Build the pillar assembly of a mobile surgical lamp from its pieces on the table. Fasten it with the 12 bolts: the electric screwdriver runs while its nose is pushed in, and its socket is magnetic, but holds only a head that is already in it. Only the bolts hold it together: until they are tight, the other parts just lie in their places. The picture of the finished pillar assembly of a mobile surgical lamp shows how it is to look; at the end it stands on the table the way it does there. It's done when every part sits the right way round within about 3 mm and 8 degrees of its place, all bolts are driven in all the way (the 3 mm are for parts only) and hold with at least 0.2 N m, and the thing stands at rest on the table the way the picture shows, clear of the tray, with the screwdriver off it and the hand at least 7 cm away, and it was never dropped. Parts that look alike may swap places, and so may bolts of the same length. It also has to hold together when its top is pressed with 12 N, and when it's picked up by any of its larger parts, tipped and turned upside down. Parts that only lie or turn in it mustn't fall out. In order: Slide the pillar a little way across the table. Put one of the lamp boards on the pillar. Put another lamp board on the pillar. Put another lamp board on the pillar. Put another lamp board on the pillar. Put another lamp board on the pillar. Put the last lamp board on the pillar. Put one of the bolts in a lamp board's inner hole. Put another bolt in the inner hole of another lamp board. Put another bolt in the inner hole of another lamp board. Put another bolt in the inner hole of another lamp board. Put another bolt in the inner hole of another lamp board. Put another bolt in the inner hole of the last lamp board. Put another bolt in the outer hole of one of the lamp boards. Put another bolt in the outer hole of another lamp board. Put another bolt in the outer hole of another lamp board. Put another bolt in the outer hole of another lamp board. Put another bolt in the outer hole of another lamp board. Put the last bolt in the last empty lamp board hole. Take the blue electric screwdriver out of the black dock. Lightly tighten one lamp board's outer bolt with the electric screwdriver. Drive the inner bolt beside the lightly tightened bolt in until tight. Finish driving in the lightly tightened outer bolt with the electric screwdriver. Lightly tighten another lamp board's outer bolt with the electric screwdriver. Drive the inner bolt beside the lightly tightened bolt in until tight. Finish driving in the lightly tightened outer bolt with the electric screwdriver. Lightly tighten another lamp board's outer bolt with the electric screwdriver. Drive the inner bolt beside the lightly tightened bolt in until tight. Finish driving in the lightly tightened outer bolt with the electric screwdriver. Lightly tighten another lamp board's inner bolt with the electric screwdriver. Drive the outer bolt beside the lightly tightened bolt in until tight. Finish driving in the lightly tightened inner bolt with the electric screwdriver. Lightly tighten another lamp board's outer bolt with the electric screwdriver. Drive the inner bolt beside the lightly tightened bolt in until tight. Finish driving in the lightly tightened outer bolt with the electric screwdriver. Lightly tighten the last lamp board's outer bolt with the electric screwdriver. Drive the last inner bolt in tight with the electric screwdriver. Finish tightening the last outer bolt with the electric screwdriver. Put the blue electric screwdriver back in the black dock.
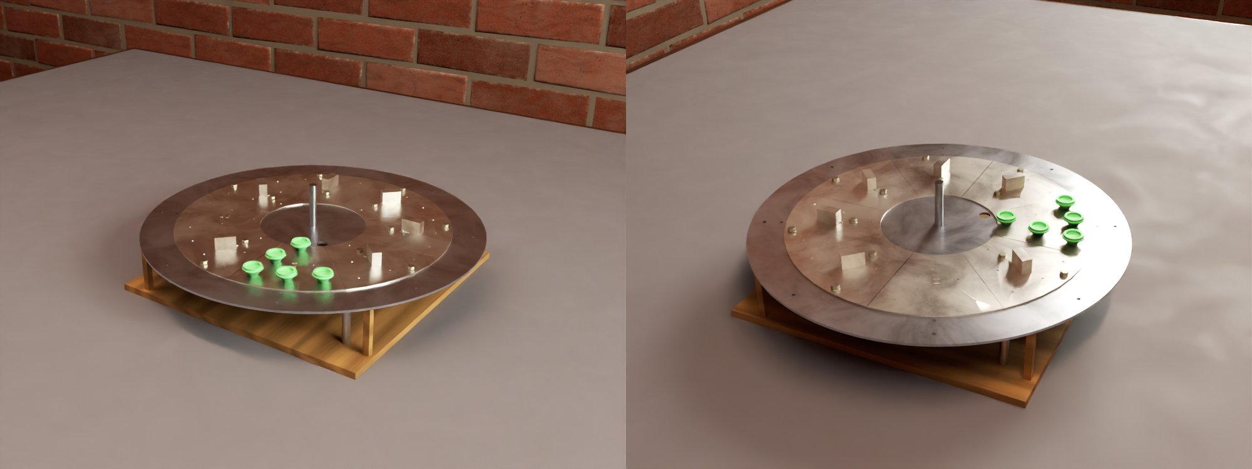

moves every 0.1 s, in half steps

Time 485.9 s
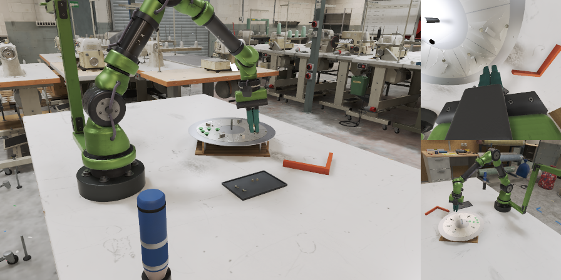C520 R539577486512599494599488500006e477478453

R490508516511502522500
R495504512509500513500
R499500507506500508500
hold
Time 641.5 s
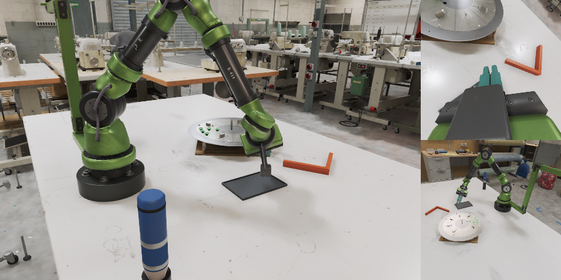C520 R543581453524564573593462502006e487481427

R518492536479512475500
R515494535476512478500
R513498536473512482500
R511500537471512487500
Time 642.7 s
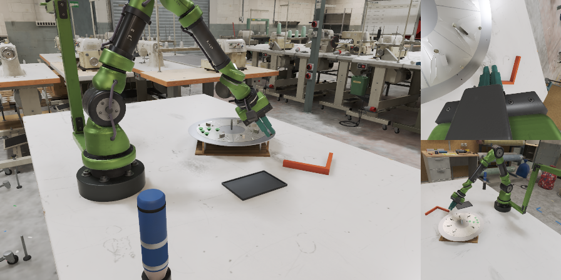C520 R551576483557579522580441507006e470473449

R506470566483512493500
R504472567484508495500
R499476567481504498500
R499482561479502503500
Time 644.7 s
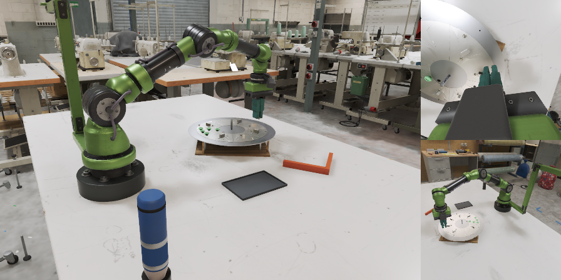C520 R547578529500600500587500549006e496507471

R498500501
R500500500
hold
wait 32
R501504502
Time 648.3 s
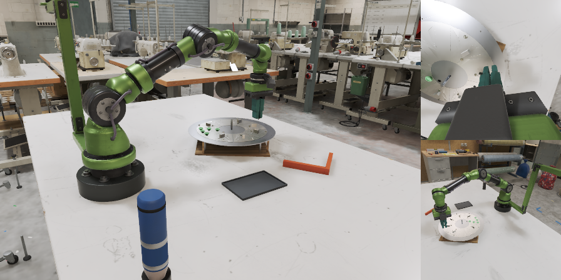C520 R547578529500600500587500549006e496507471

R501510502
R501514502
R501516502
R501512502
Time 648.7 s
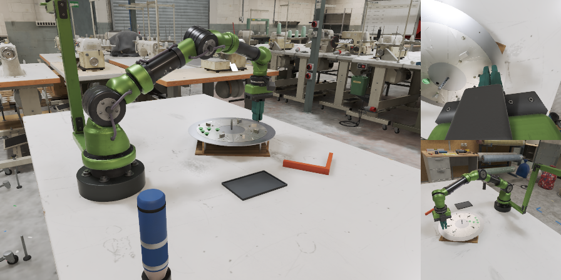C520 R547580529500600500587500549006e497508471

R501508502
hold
R500502500
hold
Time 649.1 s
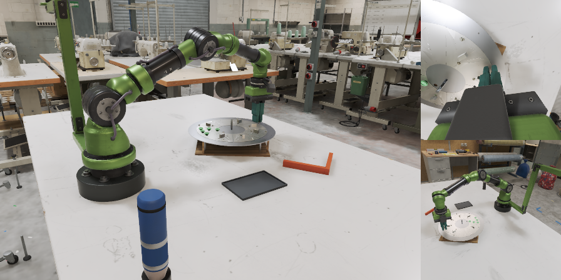C520 R547582530500600500587500549006e497509471

hold
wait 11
R500502500
R500504500
R500506500
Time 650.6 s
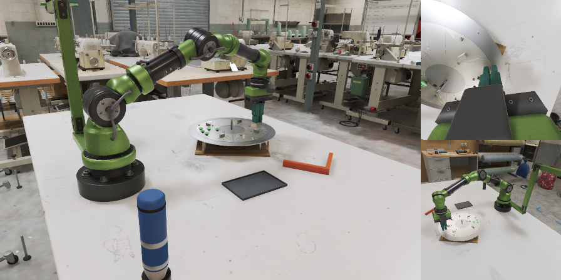C520 R547582530500600500587500549006e497509471

R500506500
R502504499
hold
R500502500
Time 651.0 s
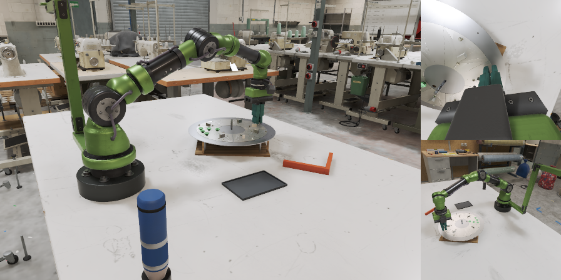C520 R547583530500600500587500549006e497509471

hold
R499502503
hold
R500502500
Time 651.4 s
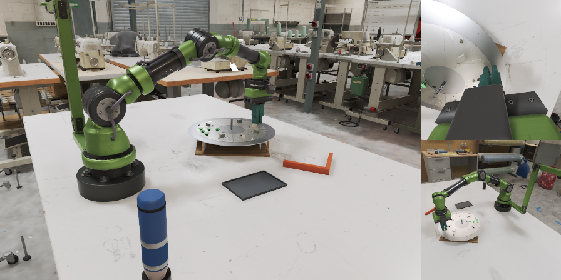C520 R547583530500600500587500549006e497510472

hold
hold
hold
hold
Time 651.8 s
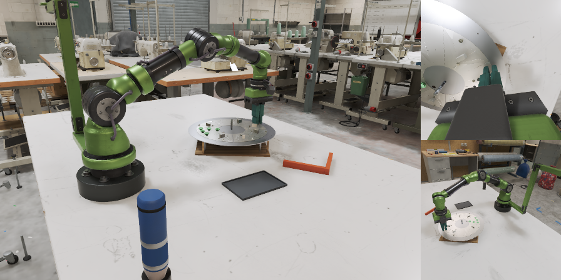C520 R547583530500600500587500549006e497510472

hold
R499502498
hold
R499502498498500501514
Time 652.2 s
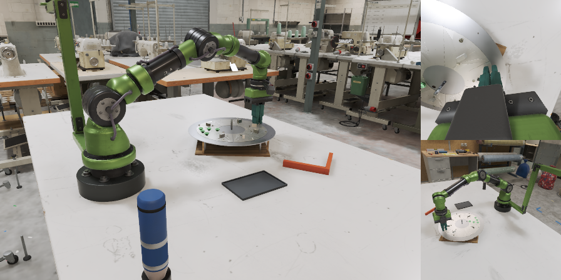C520 R547583529500600500587500549006e497509471

R499502498498500501507
hold
hold
hold
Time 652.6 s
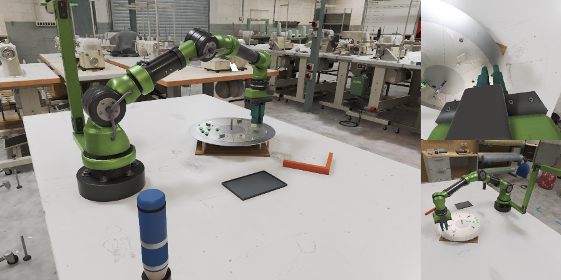C520 R547584529500600499587500549013e497510472

hold
hold
hold
hold
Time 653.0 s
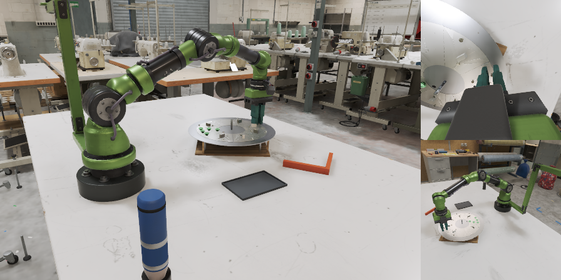C520 R547584529500600499587500549013e497510472

hold
hold
hold
hold
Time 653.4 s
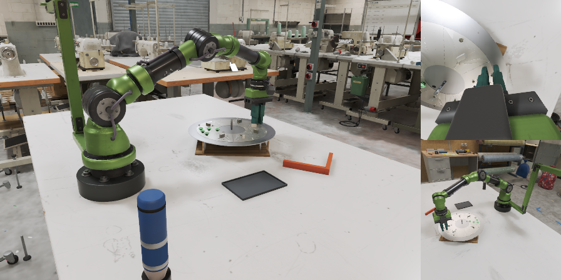C520 R547584529500600499587500549013e497510472

hold
hold
hold
hold
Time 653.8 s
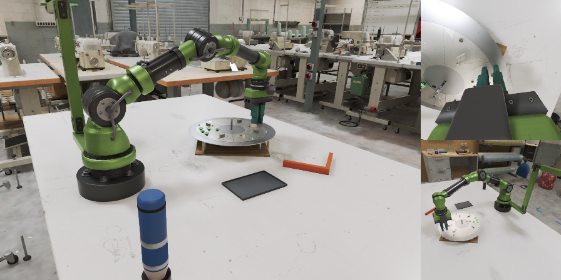C520 R547584529500600499587500549013e497510472

hold
hold
hold
hold
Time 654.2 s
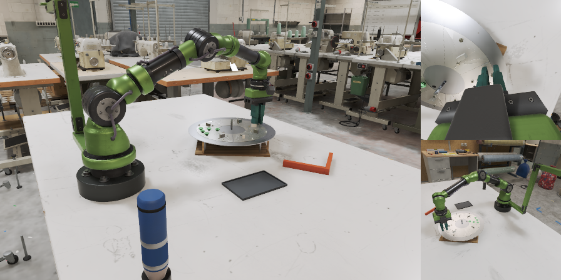C520 R547584529500600499587500549013e497510472

hold
hold
hold
hold
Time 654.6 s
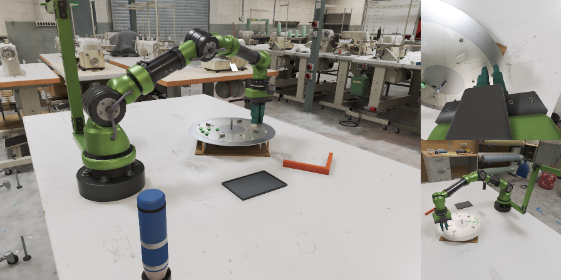C520 R547584529500600499587500549013e497510472

hold
hold
hold
hold
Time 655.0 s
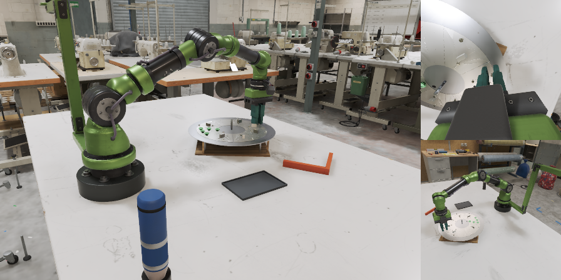C520 R547584529500600499587500549013e497510472

hold
hold
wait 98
R500496500
R500492500
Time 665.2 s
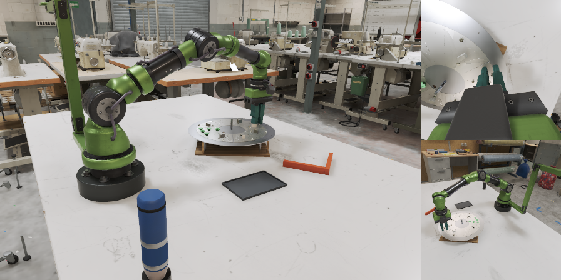C520 R547583529500600499587500549013e497510472

R500486500
R499480498
R498474492497502499500
R496472482492506497540
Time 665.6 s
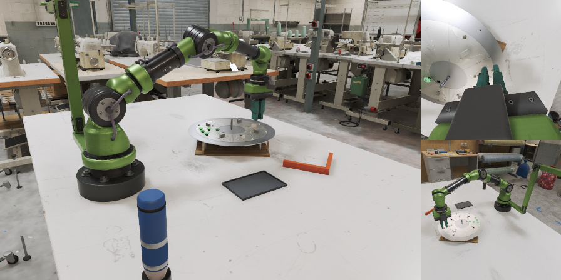C520 R547579529501600499587500549013e496507471

R493474468484512495540
R491476453478516491540
R486476444476518487540
R483472442475520485540
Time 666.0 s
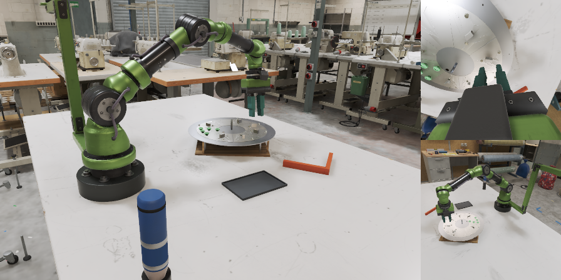C520 R544574519506599484592500539024e491500470

R485468438474524484536
R484464435474524484500
R481460434475524485500
R478458433477526485500
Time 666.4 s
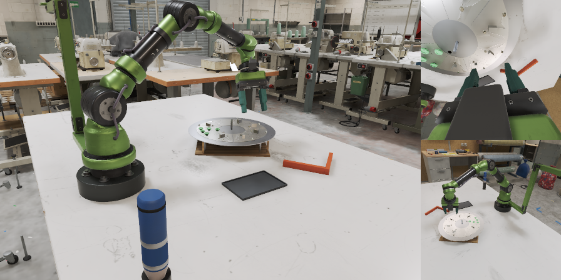C520 R540565504514592462598494520060e484491469

R477456431478528482500
R476454432480528481500e468464480
R470452430482526482500
R467452427482528482500
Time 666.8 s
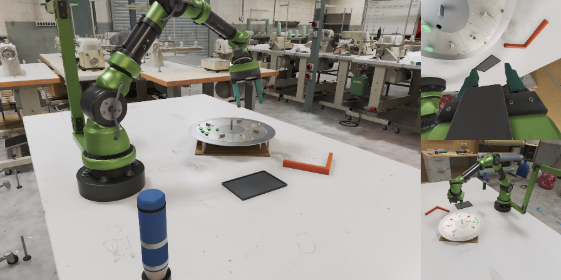C520 R534554488517583447598481501060e476483464

R465448424484528481500
R461444421486528480500
R460446417489530481500
R460450415489530481500
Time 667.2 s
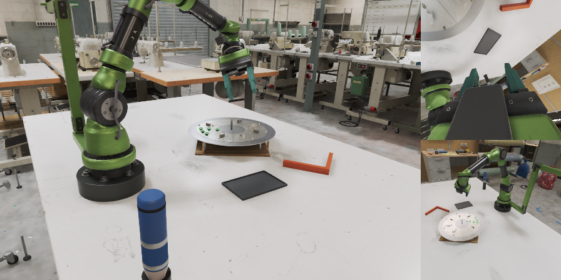C520 R526543470516575436592466483060e466474456

R461452412491530482500
R461454412494528483500
R464458408497528484500
R463464407499528485500
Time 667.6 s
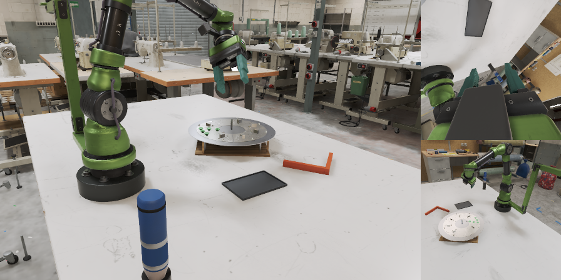C520 R518533451511571430582453466060e456468445

R465468406504528485500
R464472404506526486500
R466478403510526488500
R469484404513526489500
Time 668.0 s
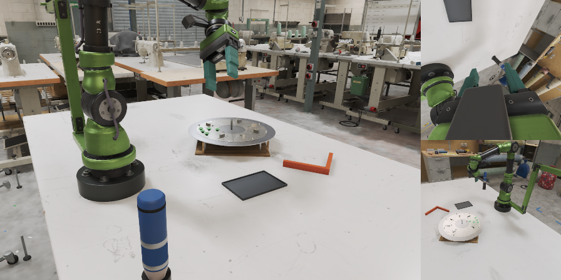C520 R510528430505574433568448448060e443465432

R471490405514524488500
R471494405518524487500
R472496407522524487500
R474498410524522486500
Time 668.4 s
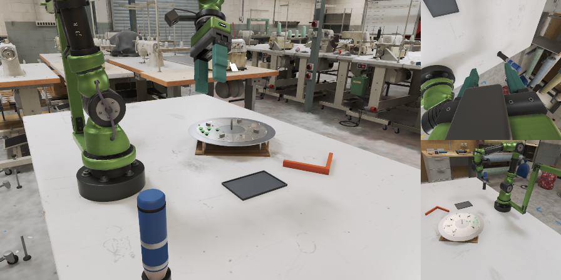C520 R504527409502583445552452429060e430466422

R477498413523520484500
R480498414523520482500
R481500416523520480500
R480502418523520480500
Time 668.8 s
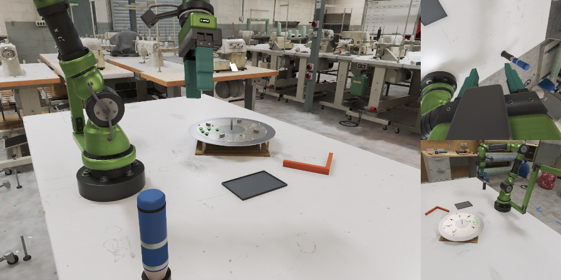C520 R499527390507592461533461414060e419469416

R480502423523520480500
R483502424523520478500
R485504423520522477500
R486506422521522479500
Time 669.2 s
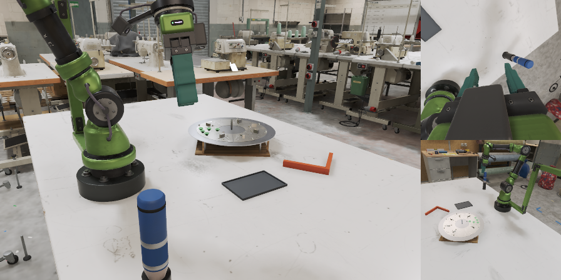C520 R495528373518595475513472405060e412473413

R487508419519524480500e493510477
R489510414517526480500
R487514410518528482500
R484516408518528487500
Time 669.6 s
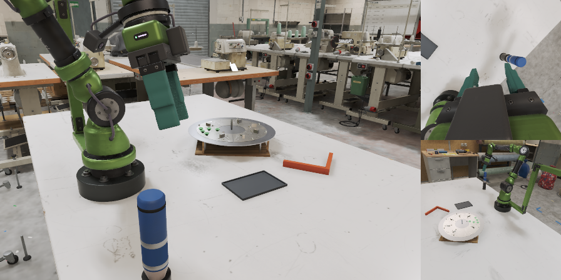C520 R493530357526595483493485401060e412474407

R486522407516530492500e520510455
R486526409515532495500
R487530415513530498500
R488528426509528500500
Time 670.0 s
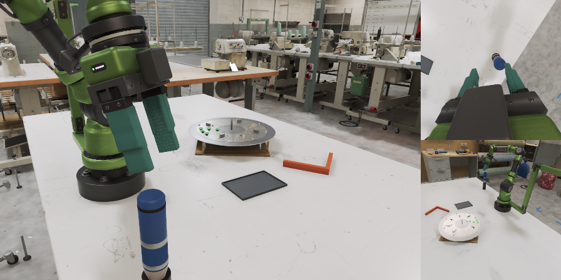C520 R489536335527596489468498405060e417477396

R490520447507520501500
R493512468503512501500
R497506486501506502500
hold
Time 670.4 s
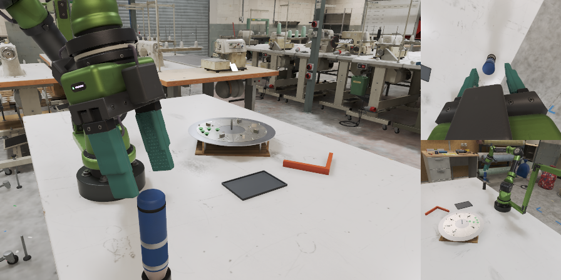C520 R488539329525596490460500408060e419479390

hold
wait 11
R498502501
R494506505
R491514509
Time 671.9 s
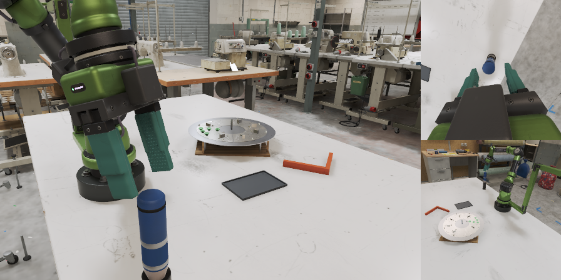C520 R488539329525596490460500408060e419479391

R493522512
R496532511
R504542505
R510550497
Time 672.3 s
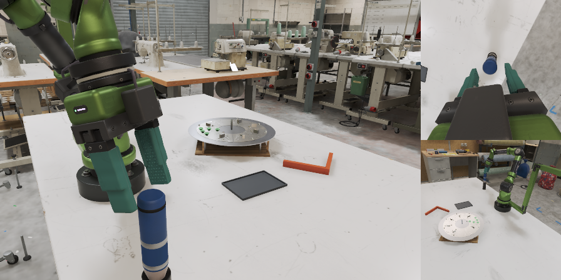C520 R487546332525596490460500408060e417480391

R513550496
R513548494
R513544494
R511538495
